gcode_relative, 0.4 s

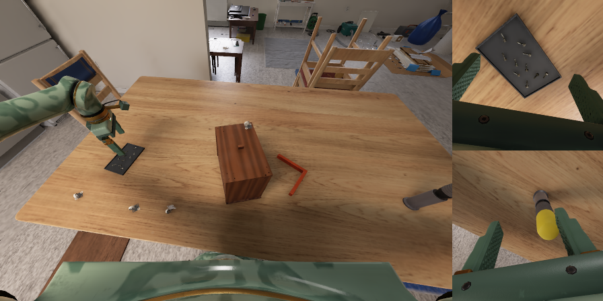R 340 -638 280, 7 7 -100, 59 -81 -1, 64. L 531 414 109, 0 0 -100, -93 -38 0, 108. Base. Head 0 54. Camera 155 0 565, 59 0 -81, 0 -100 0

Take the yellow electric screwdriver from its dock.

T1 G91 G1 X-11.7 Y-34.0 Z-6.4 A-0.2 B-0.4 C1.3 S64.1
